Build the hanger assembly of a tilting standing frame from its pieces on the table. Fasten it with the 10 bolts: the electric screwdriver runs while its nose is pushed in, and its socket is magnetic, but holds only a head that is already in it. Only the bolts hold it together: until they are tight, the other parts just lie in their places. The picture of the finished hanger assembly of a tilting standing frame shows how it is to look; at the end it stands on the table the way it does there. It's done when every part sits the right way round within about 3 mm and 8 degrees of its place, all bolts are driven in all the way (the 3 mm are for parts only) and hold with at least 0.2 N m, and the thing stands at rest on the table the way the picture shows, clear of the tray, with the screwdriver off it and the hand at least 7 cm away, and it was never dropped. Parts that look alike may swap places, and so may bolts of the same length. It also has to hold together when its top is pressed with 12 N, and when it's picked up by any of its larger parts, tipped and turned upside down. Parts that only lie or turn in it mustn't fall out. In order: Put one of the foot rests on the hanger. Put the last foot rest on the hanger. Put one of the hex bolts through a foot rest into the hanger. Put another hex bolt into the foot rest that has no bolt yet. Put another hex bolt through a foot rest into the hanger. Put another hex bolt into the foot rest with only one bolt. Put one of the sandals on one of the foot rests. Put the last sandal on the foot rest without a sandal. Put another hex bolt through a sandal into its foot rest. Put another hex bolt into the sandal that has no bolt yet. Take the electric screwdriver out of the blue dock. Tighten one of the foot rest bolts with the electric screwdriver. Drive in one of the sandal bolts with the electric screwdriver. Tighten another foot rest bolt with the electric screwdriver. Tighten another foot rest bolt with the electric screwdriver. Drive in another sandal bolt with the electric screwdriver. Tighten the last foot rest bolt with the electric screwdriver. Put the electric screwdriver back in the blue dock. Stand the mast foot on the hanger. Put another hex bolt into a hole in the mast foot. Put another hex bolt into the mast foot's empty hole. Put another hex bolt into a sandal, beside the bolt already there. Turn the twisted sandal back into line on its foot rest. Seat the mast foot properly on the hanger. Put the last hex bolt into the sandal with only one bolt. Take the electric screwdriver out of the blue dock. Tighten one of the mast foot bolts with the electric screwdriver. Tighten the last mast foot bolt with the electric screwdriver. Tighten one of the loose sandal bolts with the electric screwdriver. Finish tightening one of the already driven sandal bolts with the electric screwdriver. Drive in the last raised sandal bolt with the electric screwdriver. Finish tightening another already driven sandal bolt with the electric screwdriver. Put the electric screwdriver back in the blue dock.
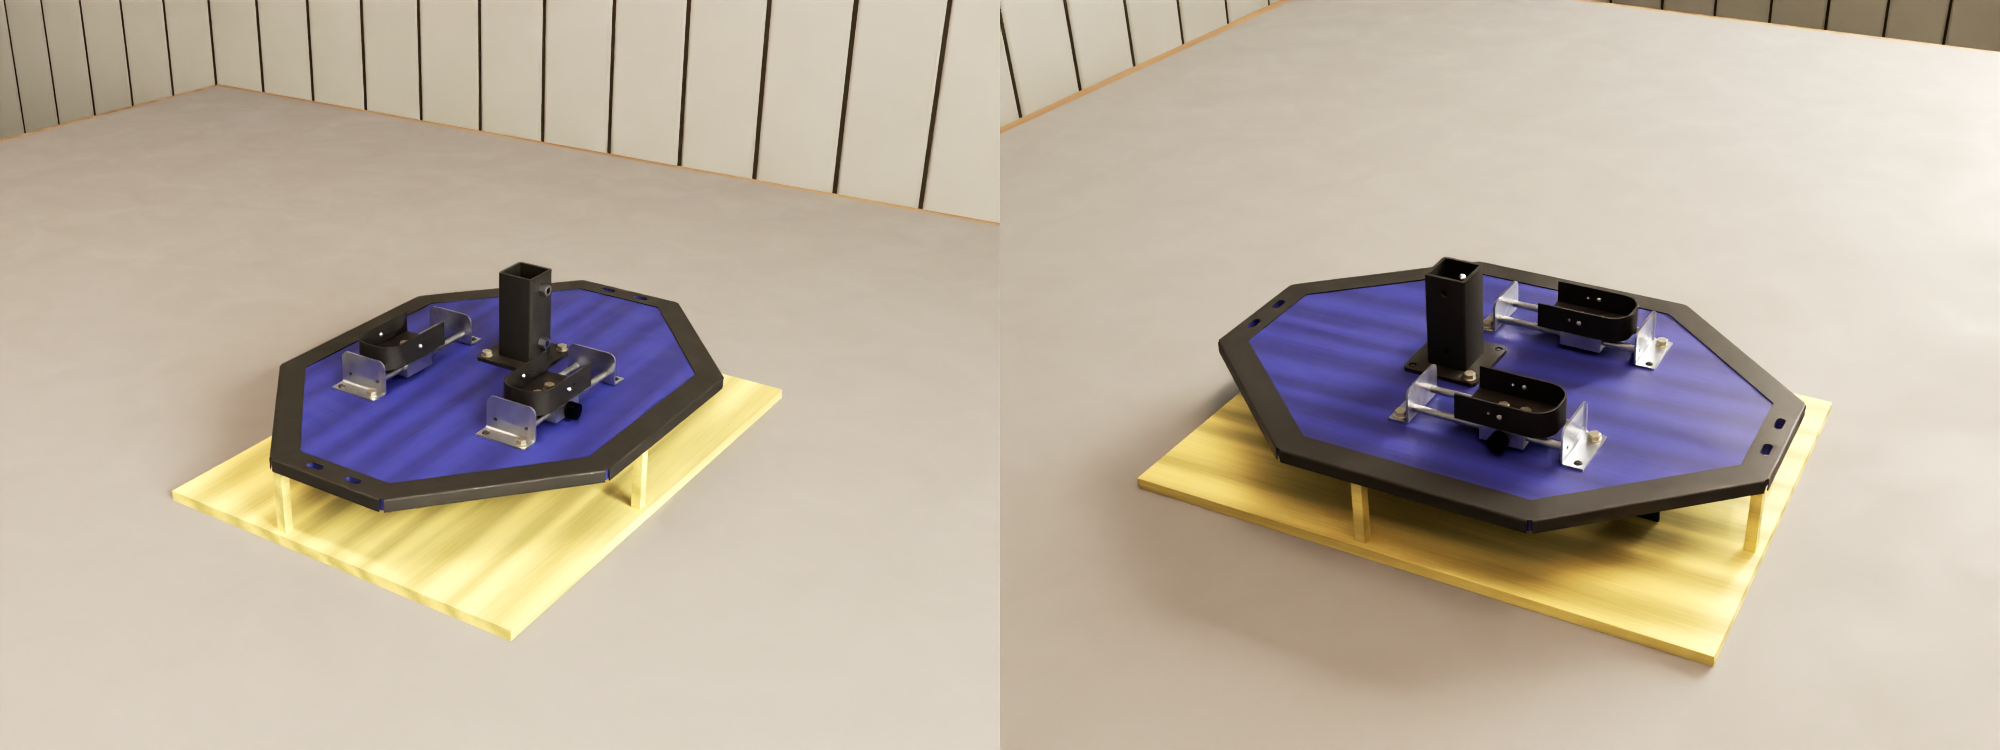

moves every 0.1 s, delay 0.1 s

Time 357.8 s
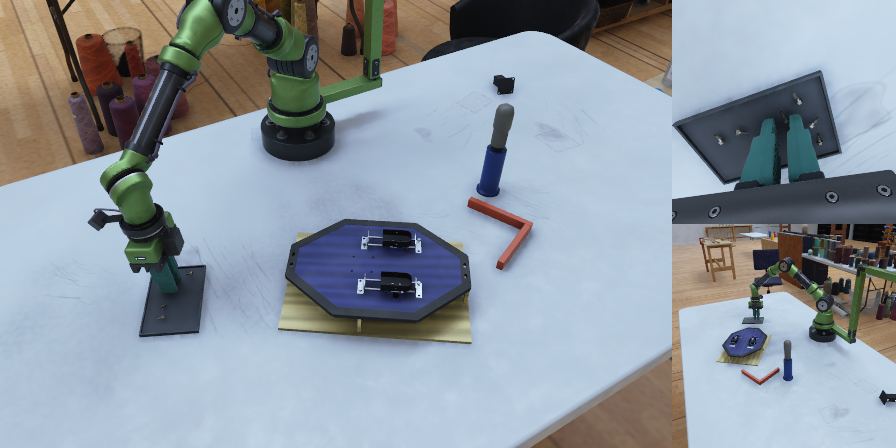C543 R424691415509600499508500600013e450591473

R501500495
hold
R500501501
R500502502
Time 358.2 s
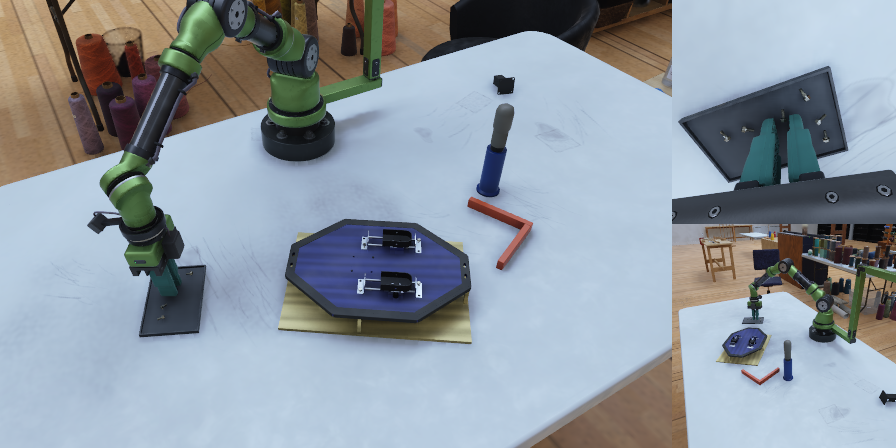C543 R424691413509600499508500600013e450592472

R500503502
R500503501
hold
hold
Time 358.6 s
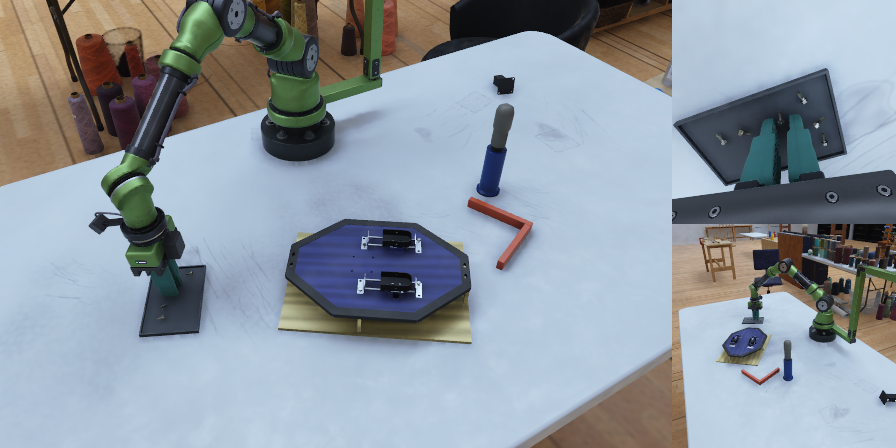C543 R424692414509600499508500600013e450592472

R500500500500500500495
hold
R500500500500500500495
R500500500500500500497
R500500500500500500497
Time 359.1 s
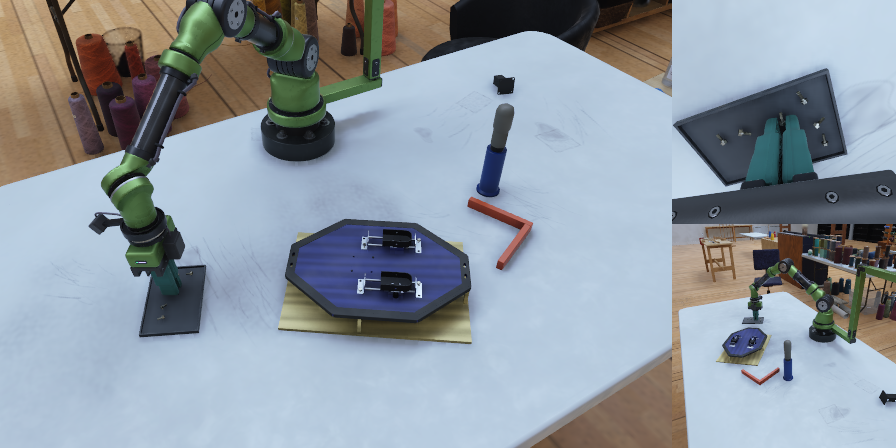C543 R424692414509600499508500600007e450592472

hold
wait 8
R501495500500501500500
R502485500500502500500e507493503
R506481501500509500500
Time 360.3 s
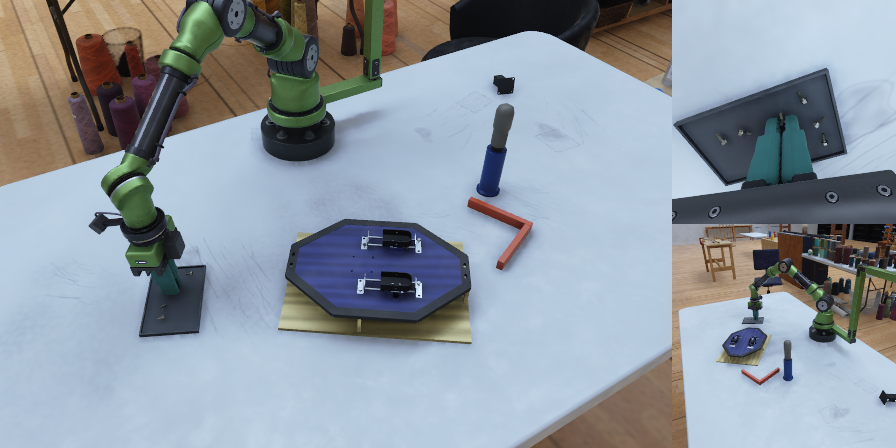C543 R424691414509600499508500600006e450591472

R512485501500518500500
R518491502500525500500
R520495503500528500500
R520496503500529500500
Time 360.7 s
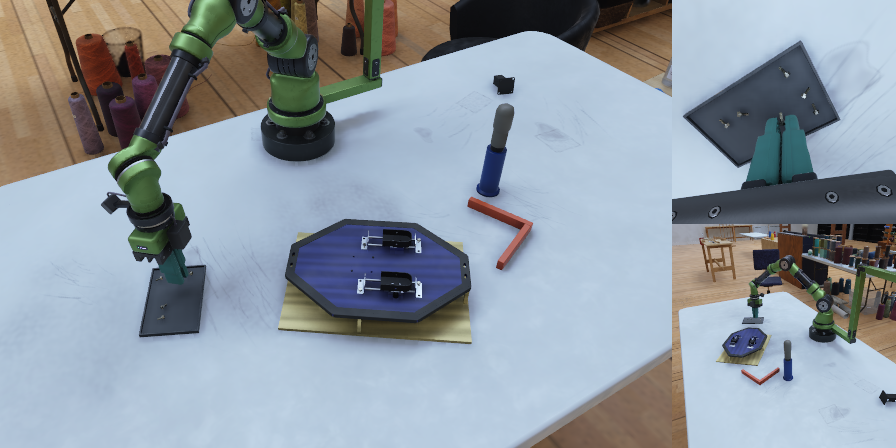C543 R429685414508600497531500595006e456586474

R521495503500528500500
R521495503500528500500
R520495502500529500500
R520496502500529499500
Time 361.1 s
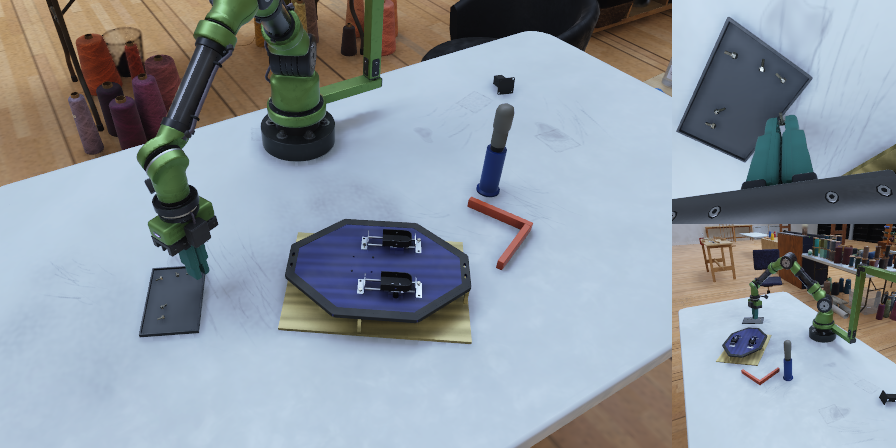C543 R438683416506600494568500574006e464582477

R520496503501528499500
R520496503501528500500
R520495503500529500500
R520495503500529500500
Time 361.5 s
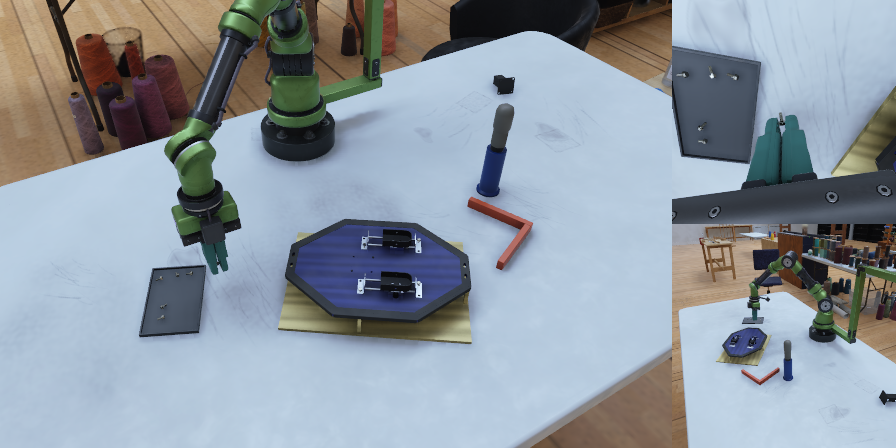C543 R447681417504600492592500539006e472579479

R519495503500529500500
R520495503500528500500e524498506
R520496504500528500500
R520496504500529500500
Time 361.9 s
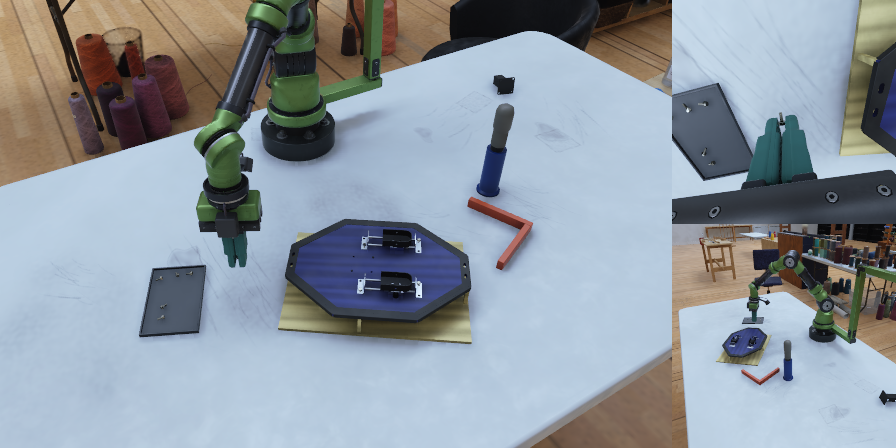C543 R455679418500600491600500497006e481578482

R519496504500529500500
R520497504501529500500
R520497504501529500500
R521496503500528500500
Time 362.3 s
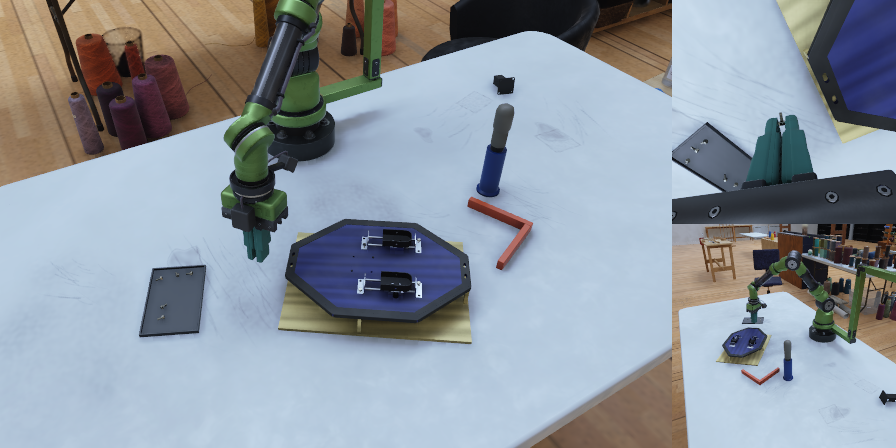C543 R464677420496600492590500456006e491577485

R521496503500528500500
R520496503500529500500
R520496504500529500500
R520496504500528500500
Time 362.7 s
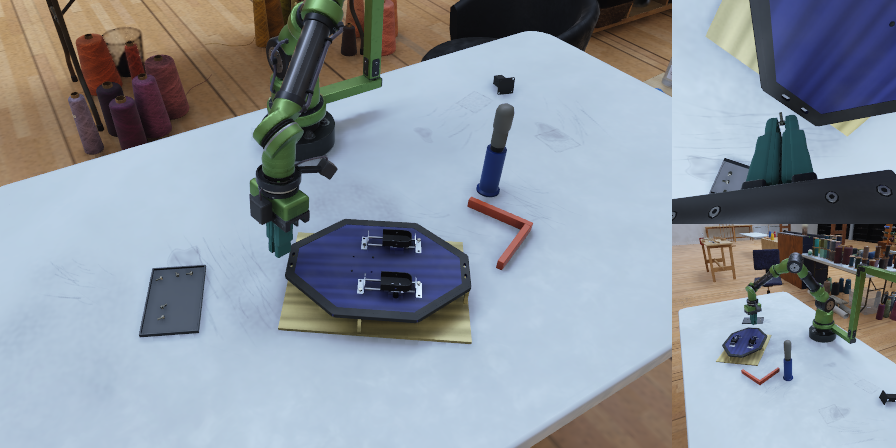C543 R473676422494600495564500423006e499579488

R519496503500527500500
R516500503500522500500
R511506502500515500500
R506508501500508500500
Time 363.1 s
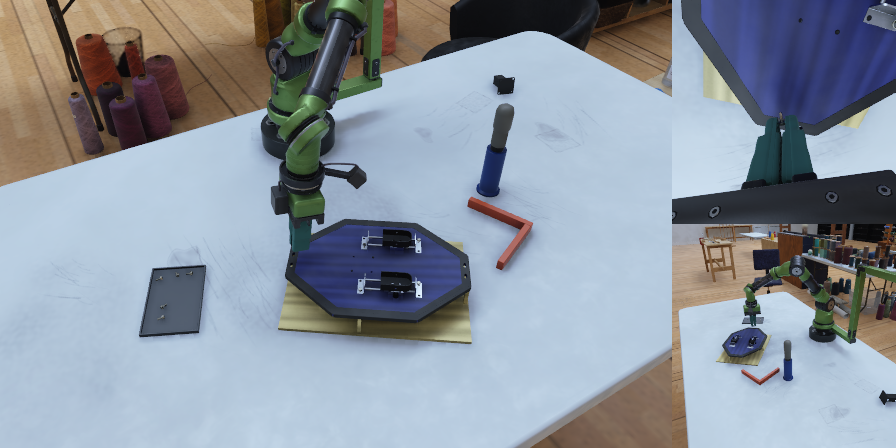C543 R481674423492600498530500405006e507581490

hold
hold
R500500500500500500500
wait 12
R500501500
R501505501
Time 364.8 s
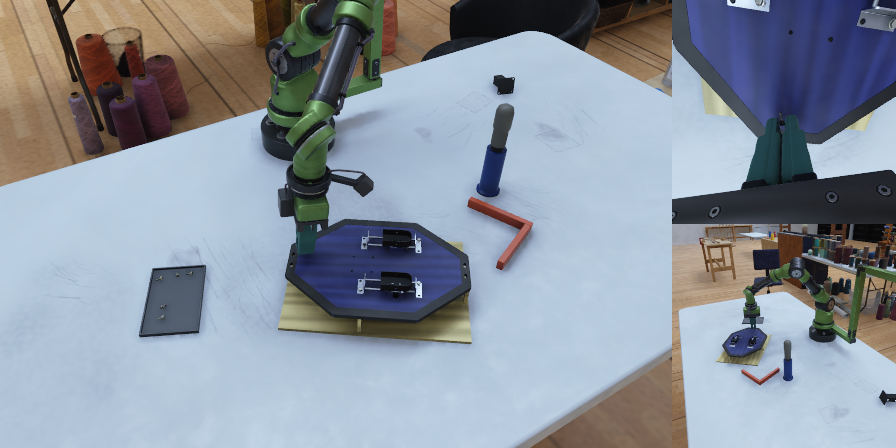C543 R482677423492600498523500403006e509582489

R501509502
R500509502
R500506501
R500503500
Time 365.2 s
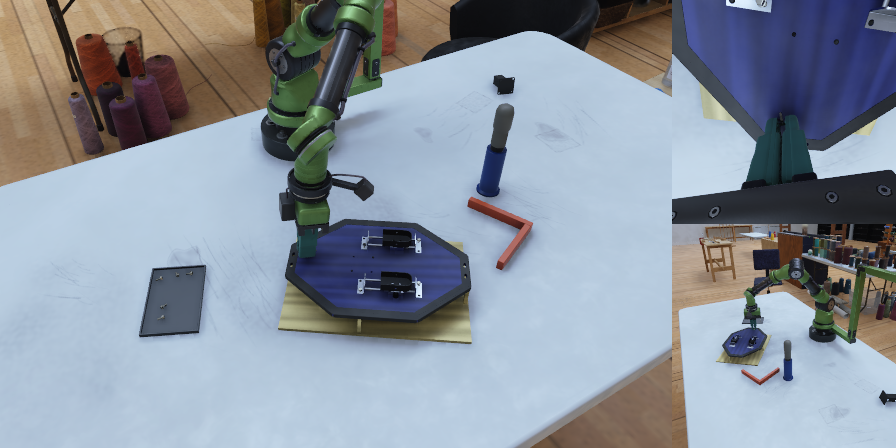C543 R483679424492600498523500403006e509583489

R500501500500500500514
hold
R501500500
hold
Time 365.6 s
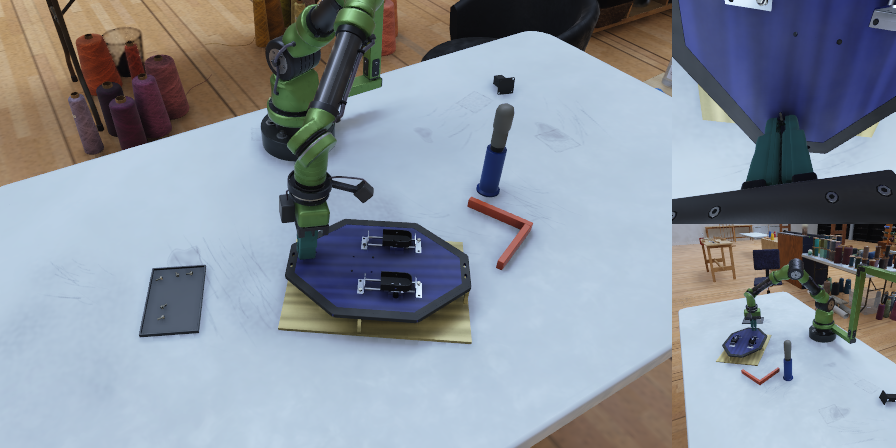C543 R483680424492600498523500403006e509584488

hold
hold
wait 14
R500500500500500498500
R501498500502500490500
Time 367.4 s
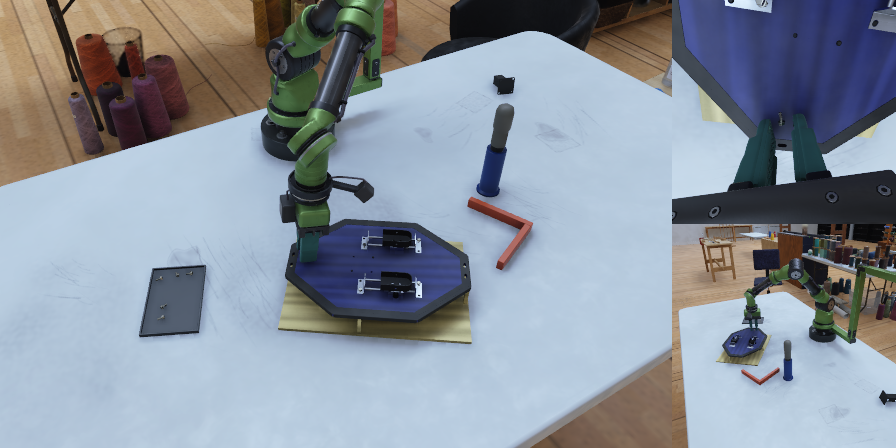C543 R483680424492600498523500403020e509584488

R502496501504500482500e475495488
R502495501506501475500
R503495501507501471500
R503494501507500467500
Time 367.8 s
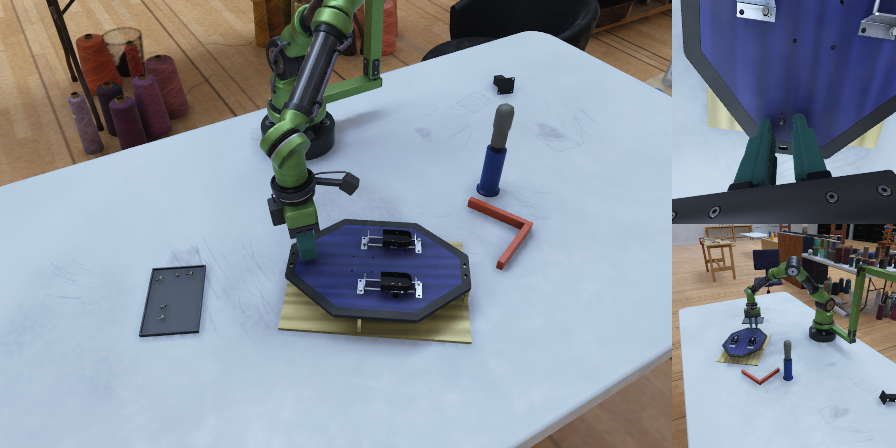C543 R484679424515599504522500403020e500582484

R503494500508500464500
R502495500508500463500
R501496500508500463500
R501497501509500463500
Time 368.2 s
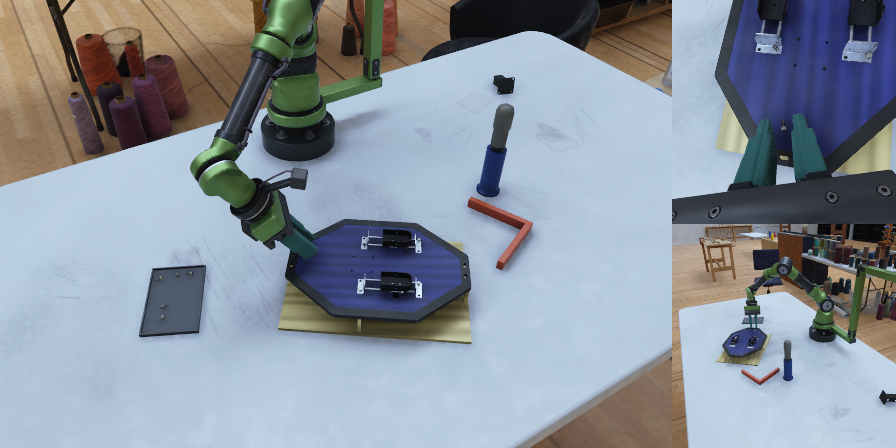C543 R485676424561578514523500403020e480587472

R501498500509501464500
R501499500508501466500
R500500500506501469500
R500501500505501473500
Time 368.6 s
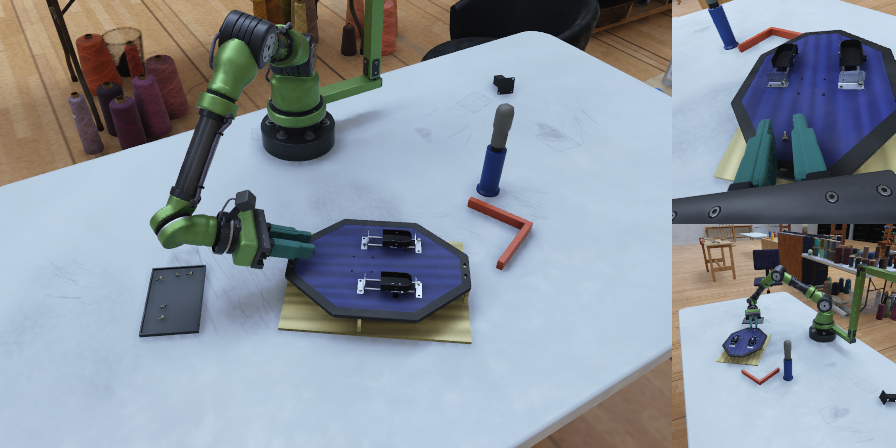C543 R485676424592534521522500403020e460602462

R500501499505500479500
R500501499503500488500
hold
hold
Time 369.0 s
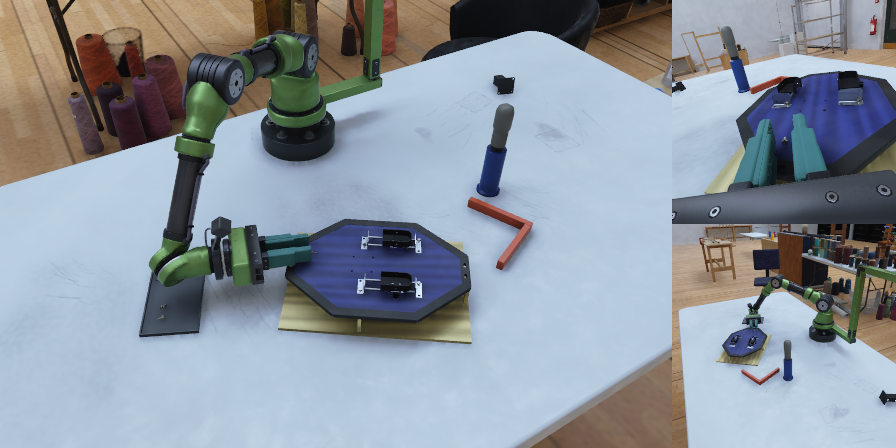C543 R484676424598503522522500402020e448616459

hold
hold
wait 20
R501501501
R502502502500499500500
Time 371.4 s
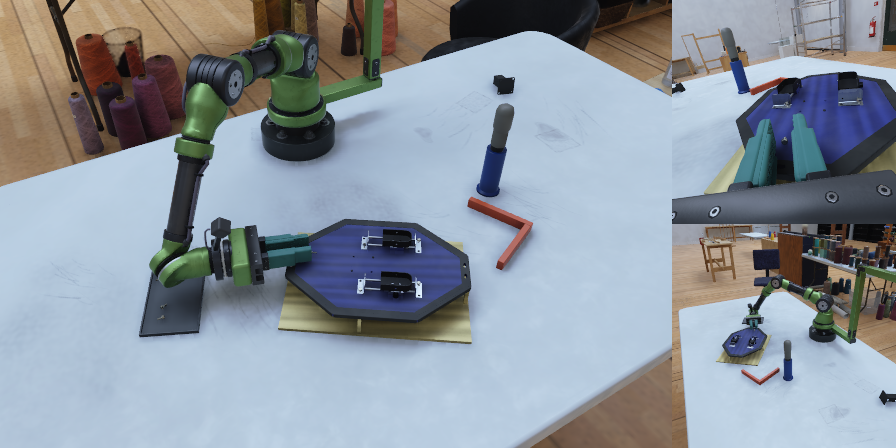C543 R484676424598503522522500402020e448616459

R503502502
R502502501
R501502501
hold
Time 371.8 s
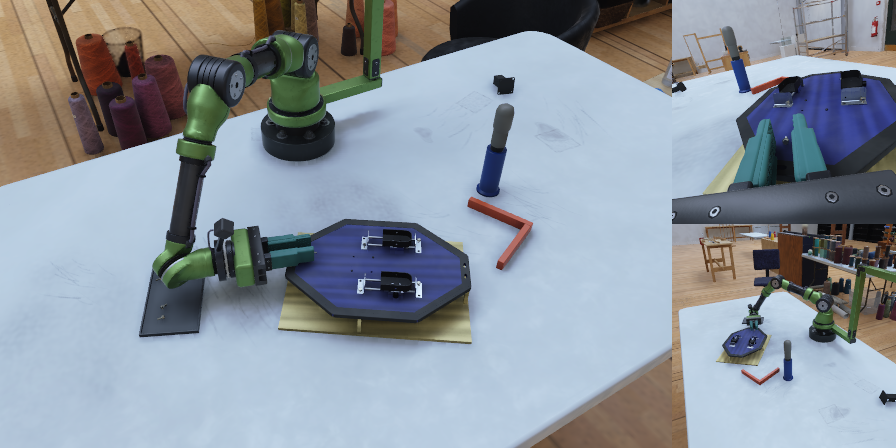C543 R485677425597503522522500403020e448616459

hold
hold
hold
hold
hold
R500500500500500500480
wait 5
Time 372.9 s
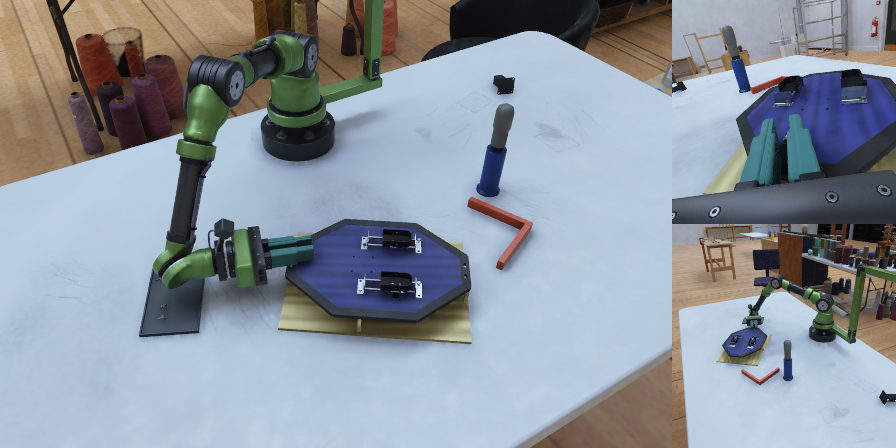C543 R485677425597503522522500403006e448616459

hold
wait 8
R502496501500498501500
R505490502499496504500
R512488504497490508500
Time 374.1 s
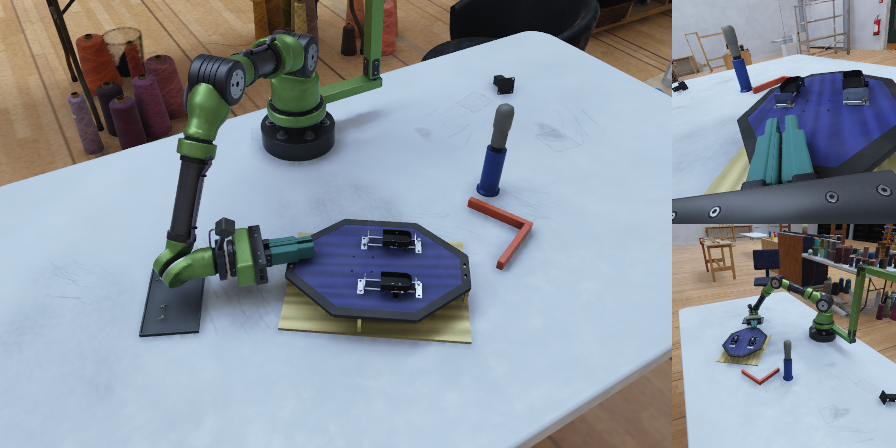C543 R486676425597504524524500403006e448616459

R518491506496483512500
R522495507494479515500
R523497507492478516500
R522498507490478516500
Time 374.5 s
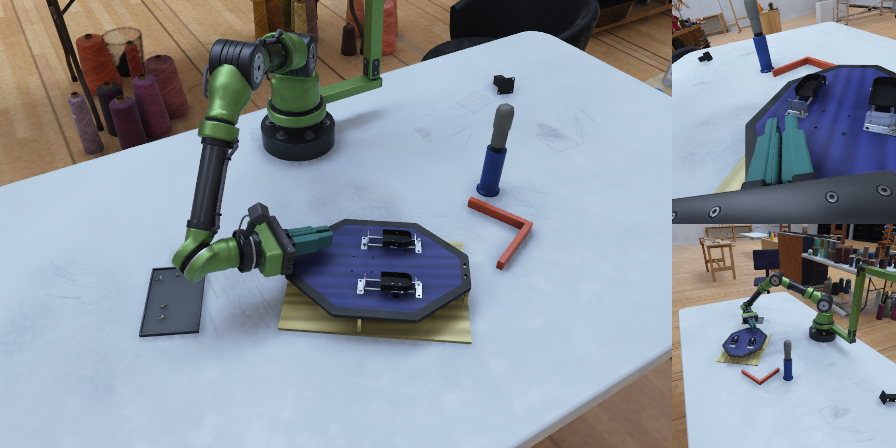C543 R494673428585524546548500412006e457609459

R521498506489478515500
R521498505488478514500
R521498505487478512500
R521498505486478511500
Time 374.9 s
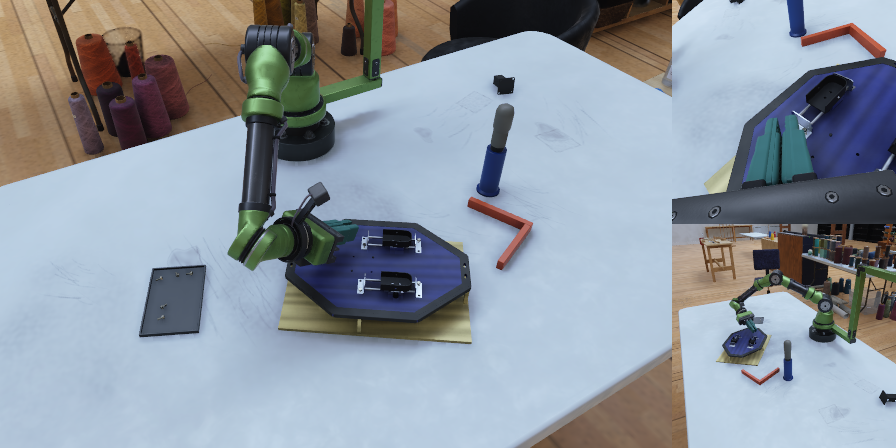C543 R503672430559550564574500432006e471603460

R521497504485478510500
R521495502484478509500
R521495502483478508500
R521495501483478506500
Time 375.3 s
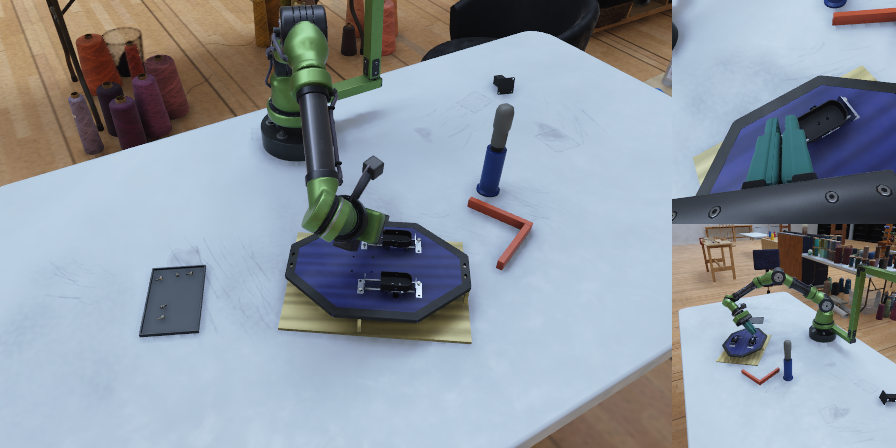C543 R513670432528571564592499460006e483597464

R521496501484479505500
R517500500487483503500
R512506500491489502500
R506507499495494501500
